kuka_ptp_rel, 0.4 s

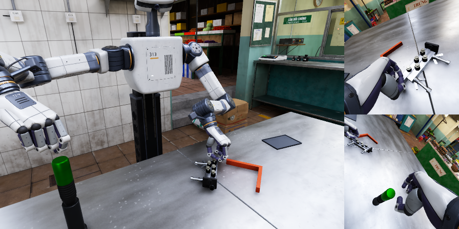R joints 80 69 -65 63 -71 79 132, 575 -518 253, -2 3 -100, 77 64 1, 16, tips 18 26 107, 17 69 110, 6 43 75, -10 40 66, -21 39 60. L joints 32 19 -58 106 3 -85 84, 524 13 13, 10 -26 -96, -95 -31 -1, 0, tips 17 -41 104, 20 -53 106, 7 -45 63, -10 -43 56, -22 -41 51. Torso joints 657. Camera 1041 -486 474, -81 48 -35, 51 86 -2

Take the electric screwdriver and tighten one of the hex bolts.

R: GRIP(96.0)
R: SET_thumb({thumb_x -1.8, thumb_y -35.8, thumb_z 12.1})
R: SET_index({index_x 5.8, index_y 33.1, index_z 9.5})
R: SET_middle({middle_x 0.3, middle_y 62.0, middle_z 45.4})
L: GRIP(0.1)
